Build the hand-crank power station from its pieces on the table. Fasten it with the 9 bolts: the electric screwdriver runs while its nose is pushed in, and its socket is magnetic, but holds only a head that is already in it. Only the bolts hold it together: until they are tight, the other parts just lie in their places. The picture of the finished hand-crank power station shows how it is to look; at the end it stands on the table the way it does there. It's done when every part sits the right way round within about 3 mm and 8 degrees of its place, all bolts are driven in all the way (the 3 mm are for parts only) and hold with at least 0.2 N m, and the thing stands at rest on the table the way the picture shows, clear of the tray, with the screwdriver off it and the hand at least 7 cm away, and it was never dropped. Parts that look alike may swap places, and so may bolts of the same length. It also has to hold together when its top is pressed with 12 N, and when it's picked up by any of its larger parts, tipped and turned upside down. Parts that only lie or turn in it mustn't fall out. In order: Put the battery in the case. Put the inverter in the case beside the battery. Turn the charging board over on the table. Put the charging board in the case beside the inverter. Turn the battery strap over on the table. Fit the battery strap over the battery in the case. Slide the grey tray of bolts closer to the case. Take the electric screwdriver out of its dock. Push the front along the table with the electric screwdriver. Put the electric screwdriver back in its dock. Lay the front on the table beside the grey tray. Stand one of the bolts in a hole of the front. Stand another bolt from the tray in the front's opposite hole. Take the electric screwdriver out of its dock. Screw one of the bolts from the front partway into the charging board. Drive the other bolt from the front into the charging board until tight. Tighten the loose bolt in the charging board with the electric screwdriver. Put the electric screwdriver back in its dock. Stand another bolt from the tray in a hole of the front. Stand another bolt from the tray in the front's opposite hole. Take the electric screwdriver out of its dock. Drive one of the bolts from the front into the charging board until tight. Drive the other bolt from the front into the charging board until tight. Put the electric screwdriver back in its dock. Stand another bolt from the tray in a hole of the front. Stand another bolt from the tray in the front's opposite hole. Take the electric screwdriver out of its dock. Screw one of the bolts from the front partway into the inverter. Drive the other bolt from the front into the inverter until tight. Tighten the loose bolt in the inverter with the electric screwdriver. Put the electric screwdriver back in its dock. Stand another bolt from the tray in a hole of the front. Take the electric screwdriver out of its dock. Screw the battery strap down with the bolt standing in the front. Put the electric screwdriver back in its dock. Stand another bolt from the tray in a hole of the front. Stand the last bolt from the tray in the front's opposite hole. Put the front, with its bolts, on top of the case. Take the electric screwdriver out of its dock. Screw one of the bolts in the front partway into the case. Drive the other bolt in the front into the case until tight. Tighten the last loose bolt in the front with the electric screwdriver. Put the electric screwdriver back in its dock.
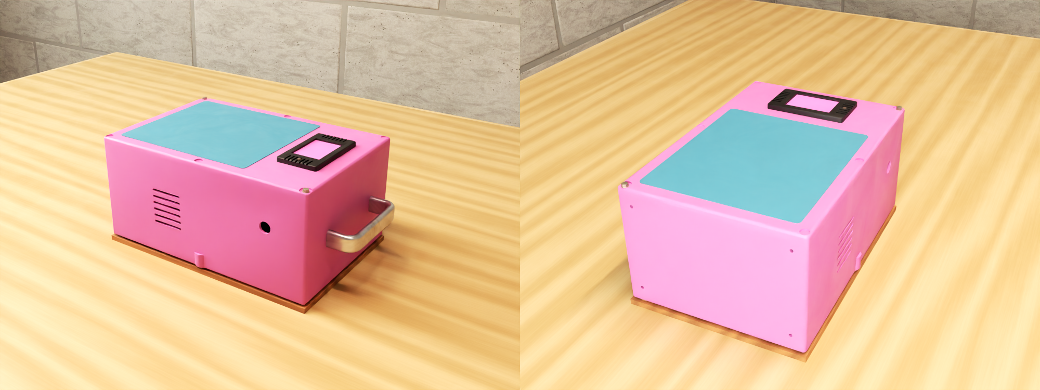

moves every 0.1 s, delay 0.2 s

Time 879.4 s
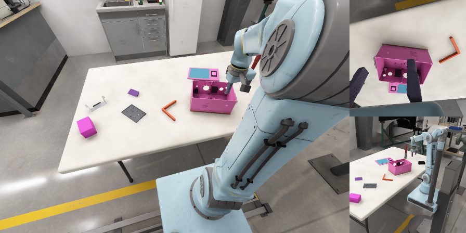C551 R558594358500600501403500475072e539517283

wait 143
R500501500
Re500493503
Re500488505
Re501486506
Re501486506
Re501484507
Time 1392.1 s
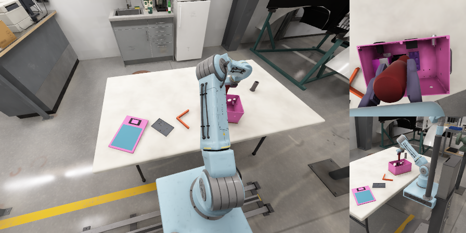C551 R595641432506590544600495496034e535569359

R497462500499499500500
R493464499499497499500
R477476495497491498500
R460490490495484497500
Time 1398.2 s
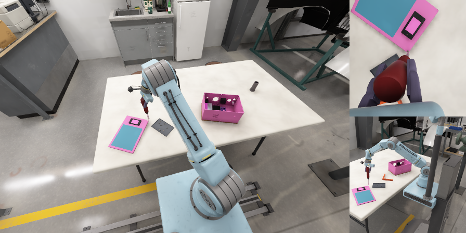C551 R446653399463591481448496585034e487566342

R495503497
R495503497
R497503498
R499503500
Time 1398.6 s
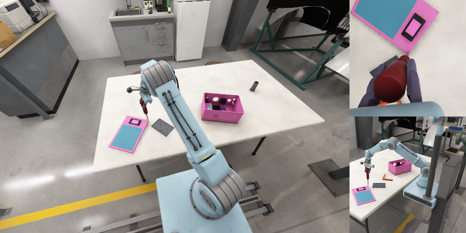C551 R444655398463591481448496585034e486566342

R500502501
R501501500
R501501500
R501501501500503500500
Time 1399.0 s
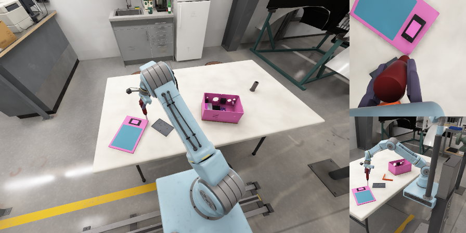C551 R443656398463591481448496585034e486567342

R501501503500510500500
R502501503500516500500
R502500501500518501500
R502499500500518501500
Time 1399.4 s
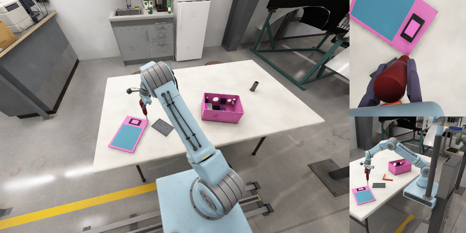C551 R444657399461591485457496590034e485566341

R503499501500519501500
R504500501500519501500
R504500502500518500500
R503499502500518500500
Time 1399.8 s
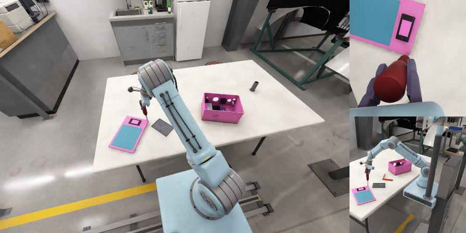C551 R445657400456590497484495599034e484562337

R502499502500518500500
R502499501500518501500
R503499500500519501500
R504499499500519500500
